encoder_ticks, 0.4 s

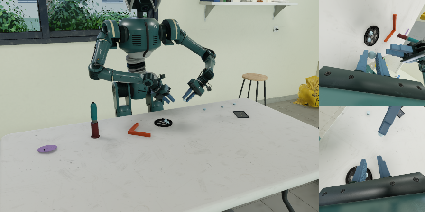R joints 51 29 -79 95 -96 46 -77, 407 43 903, -3 71 -71, 79 46 42, 28. L joints 30 53 -53 99 -79 57 21, 406 151 902, 0 -74 -67, 3 -67 74, 21. Torso joints 490. Base. Camera 1935 -759 1491, -85 40 -34, 43 90 1
2630,2383,1148,3131,954,2573,1167,28,2395,2655,1447,3172,1154,2694,2286,21,490,0,0,2048

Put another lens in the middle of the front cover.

2500,2418,1277,3146,1198,2490,1100,28,2269,2613,1580,3142,1457,2709,2052,17,490,0,0,2048
